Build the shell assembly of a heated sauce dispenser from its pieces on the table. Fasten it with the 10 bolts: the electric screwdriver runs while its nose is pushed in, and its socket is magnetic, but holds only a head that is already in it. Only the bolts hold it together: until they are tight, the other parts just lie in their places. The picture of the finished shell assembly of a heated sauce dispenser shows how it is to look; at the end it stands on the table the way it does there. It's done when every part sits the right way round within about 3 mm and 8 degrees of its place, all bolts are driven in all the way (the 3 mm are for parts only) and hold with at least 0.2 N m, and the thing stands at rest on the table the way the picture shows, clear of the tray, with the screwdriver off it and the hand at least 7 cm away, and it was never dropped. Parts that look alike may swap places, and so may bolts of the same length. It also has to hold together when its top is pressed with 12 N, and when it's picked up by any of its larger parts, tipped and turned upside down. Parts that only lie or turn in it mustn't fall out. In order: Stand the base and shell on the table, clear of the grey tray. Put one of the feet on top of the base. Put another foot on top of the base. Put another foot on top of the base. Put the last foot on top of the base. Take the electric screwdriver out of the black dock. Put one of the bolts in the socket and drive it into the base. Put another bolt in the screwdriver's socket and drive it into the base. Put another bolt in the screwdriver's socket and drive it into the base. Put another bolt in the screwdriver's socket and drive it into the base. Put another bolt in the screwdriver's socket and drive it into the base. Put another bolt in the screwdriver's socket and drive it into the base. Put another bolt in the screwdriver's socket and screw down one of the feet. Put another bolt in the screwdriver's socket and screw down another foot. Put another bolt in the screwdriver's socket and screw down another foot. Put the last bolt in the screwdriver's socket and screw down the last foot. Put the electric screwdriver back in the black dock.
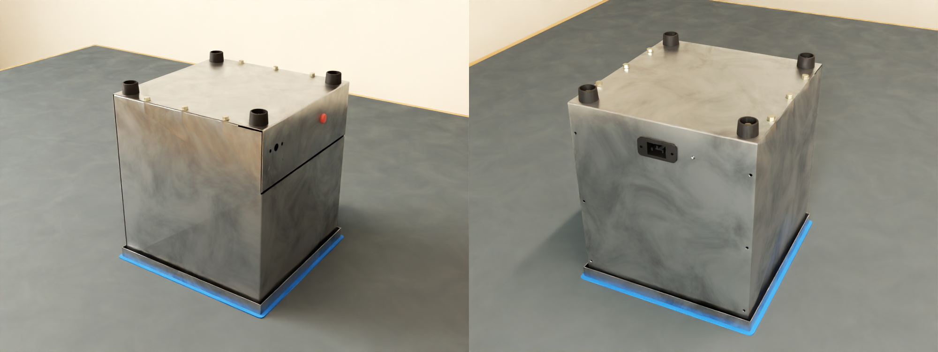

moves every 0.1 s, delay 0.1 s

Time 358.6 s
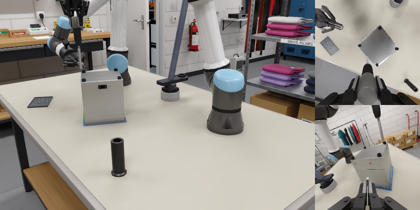C521 R407584606566526430425533442002 L419529553499600499588500453034

L498498510500494500500
L497498516500488500500
L495498522500483500500
L494498528501479500500
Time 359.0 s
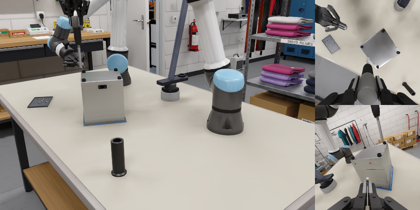C521 R407583606566526430425533442002 L418529557499600498593500463034

L494498532501477500500
L494498533500476500500
L493499533500475500500
L493499533500475500500
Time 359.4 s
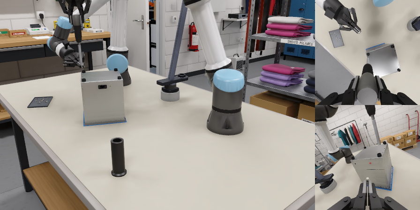C521 R407584606566526430425533442002 L415528570500600498600500496034

L493498533501475500500
L493497534501474500500
L493498534500475500500
L493498534500476500500
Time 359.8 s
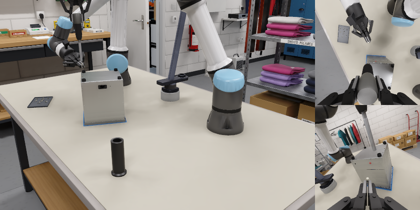C521 R407583606566526430425533442002 L412528585500600499594500534034

L494498531500477500500
L495500527501479500500
L496504521501484500500
L497508510500492500500
